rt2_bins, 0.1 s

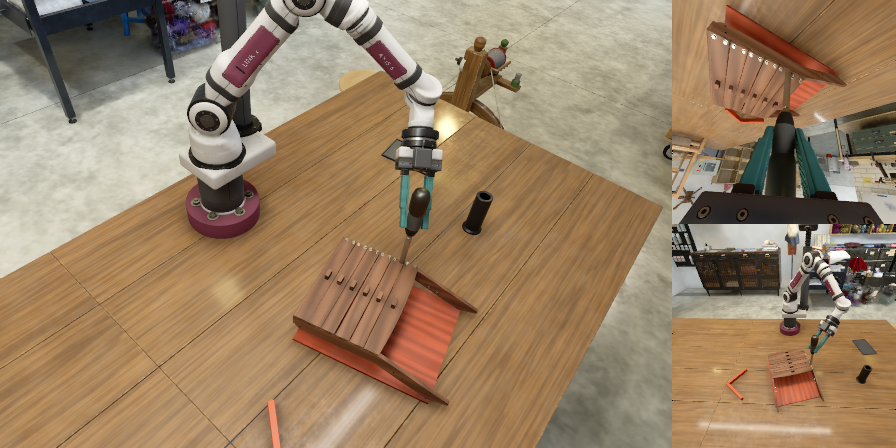R 428 119 199, 46 -54 -70, 76 65 0, 29. Camera 682 -484 829, -41 56 -72, 75 65 8

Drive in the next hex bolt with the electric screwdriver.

0 128 128 128 128 128 128 255
